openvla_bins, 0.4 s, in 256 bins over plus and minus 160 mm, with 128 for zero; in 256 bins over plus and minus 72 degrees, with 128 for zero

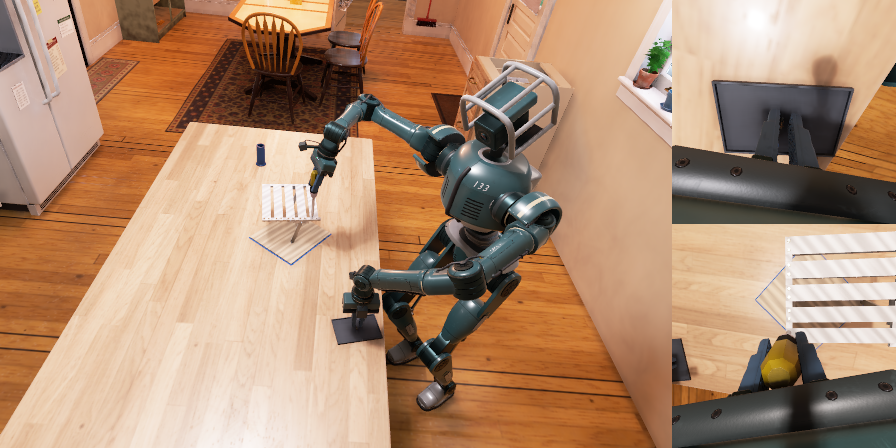R -78 -133 1542, -36 77 52, -33 -63 71, 28. L 68 317 1435, -9 76 64, 99 3 10, 12. Base. Camera 1180, 9 -76 -64

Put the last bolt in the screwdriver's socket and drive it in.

127 132 131 128 128 128 34 127 133 132 128 128 128 27 128 128 128
